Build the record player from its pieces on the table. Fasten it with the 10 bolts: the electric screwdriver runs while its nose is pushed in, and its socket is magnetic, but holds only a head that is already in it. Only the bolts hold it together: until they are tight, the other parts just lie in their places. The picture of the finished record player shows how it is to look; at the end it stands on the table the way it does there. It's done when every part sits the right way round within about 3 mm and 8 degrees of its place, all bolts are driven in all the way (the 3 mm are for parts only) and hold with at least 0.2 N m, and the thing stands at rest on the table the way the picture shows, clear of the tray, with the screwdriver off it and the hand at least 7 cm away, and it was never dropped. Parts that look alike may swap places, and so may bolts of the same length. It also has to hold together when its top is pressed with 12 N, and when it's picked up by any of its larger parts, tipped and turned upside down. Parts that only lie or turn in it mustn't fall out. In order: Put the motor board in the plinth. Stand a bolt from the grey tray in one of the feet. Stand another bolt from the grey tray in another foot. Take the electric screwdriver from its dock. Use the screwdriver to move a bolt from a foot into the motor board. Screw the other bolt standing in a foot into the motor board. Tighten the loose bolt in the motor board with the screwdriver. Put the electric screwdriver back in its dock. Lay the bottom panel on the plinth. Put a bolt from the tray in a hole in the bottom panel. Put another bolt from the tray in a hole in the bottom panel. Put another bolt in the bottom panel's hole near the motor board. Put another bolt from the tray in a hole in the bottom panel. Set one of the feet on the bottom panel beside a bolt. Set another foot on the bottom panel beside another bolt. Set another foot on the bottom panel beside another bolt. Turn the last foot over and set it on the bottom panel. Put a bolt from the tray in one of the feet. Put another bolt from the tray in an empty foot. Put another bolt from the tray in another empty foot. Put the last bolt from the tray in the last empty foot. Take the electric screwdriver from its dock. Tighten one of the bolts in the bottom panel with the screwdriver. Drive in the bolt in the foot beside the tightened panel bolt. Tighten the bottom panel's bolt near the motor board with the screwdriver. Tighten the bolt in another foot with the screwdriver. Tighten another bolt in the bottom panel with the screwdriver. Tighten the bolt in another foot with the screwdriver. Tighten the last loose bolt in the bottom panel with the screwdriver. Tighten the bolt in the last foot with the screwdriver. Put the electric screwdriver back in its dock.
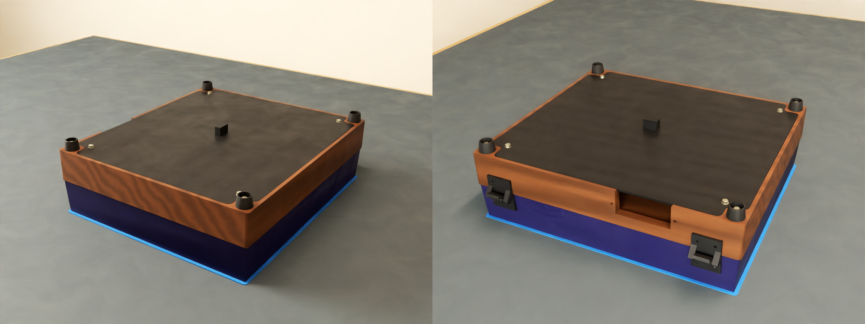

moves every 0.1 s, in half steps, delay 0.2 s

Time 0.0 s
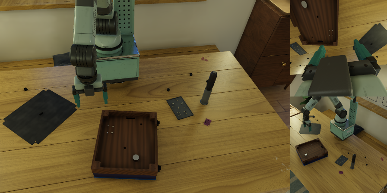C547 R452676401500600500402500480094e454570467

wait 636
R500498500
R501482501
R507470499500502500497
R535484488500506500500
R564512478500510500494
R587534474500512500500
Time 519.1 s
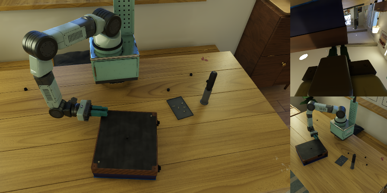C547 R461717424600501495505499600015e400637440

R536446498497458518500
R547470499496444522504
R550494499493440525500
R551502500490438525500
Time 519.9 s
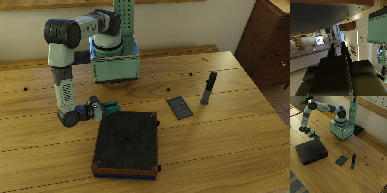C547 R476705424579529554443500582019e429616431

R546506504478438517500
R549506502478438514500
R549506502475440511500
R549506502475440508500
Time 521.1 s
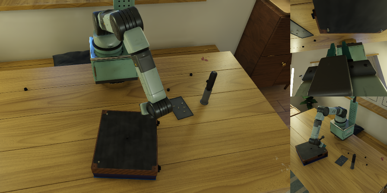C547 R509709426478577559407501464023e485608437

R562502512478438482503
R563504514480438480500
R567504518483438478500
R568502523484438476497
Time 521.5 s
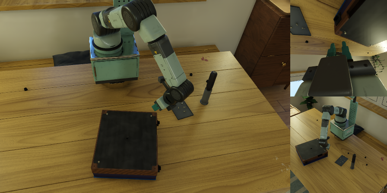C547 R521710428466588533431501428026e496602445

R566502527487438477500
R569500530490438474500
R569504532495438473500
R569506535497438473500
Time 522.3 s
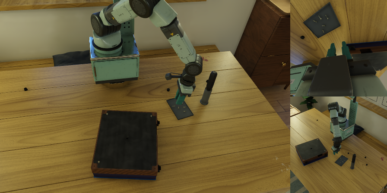C547 R549712440489599499513501401023e502594457

R534546526506468486500
R524550518505478490500
R512558511503488495500
R505560506500494497500
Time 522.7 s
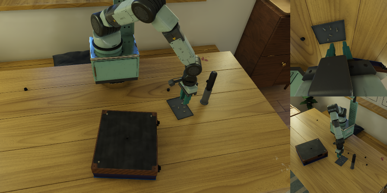C547 R558720447501600501540500408027e504598455

R501560501499498499503
R500556500
R499550499
R499542499500500500495
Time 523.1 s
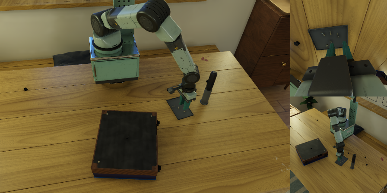C547 R559732448503600501544500410027e509606453

R500524500
R500510500
hold
hold
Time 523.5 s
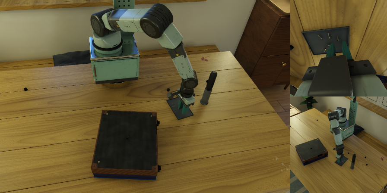C547 R559739448503600501544500410025e513612452

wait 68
R500500500500500500486
R500504500
R500508500500502500500
R501512501
R503512500
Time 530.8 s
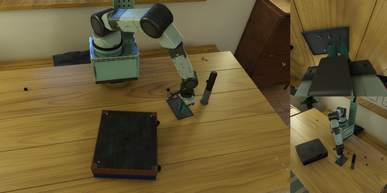C547 R559740448503600501544500410011e513612452

R500510500
R500508500
R500508500
R500508500
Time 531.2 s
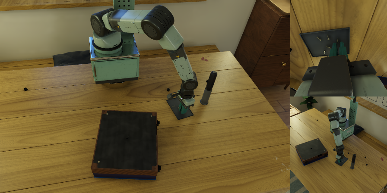C547 R559742448503600501543500410011e514614452

R500506500
R500504500
R500504500
R500504500
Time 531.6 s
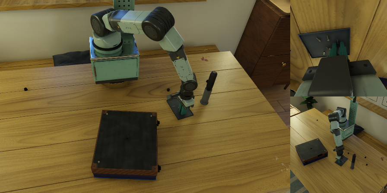C547 R559743448503600501543500410011e515615452

R500504500
R500504500
R500500500
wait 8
R500500500500500500489
hold
hold
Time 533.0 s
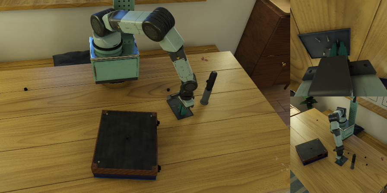C547 R559744448503600501543500410011e515616452

hold
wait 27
R500492500
R500474500
R500452500
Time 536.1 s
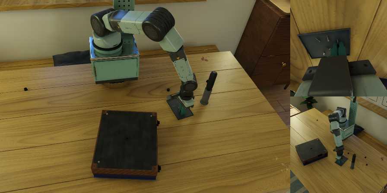C547 R559744448503600501543500410006e515616452

R500428500
R500412494500500503500
R498404483498500507500
R492408464494498514500
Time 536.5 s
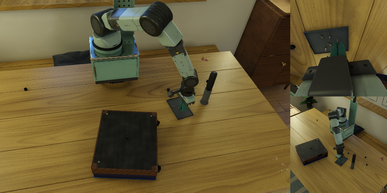C547 R559735448503600501543499410006e511609453

R485424438487494525500
R477444416484492536500
R471470400481492541500
R467490393476492542500
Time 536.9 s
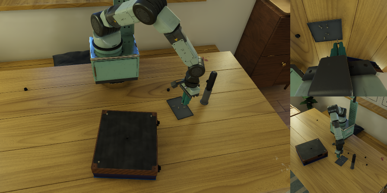C547 R557717441494600496545499410006e506599455

R464496387473490542500
R460496388473490542500
R457496391475492541500
R452496395474490539500
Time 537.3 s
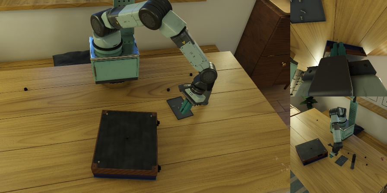C547 R551712420466592481550500413006e512606455

R445496393472490541500
R444494397472490538500
R441494400474492537500
R438494403474490537500
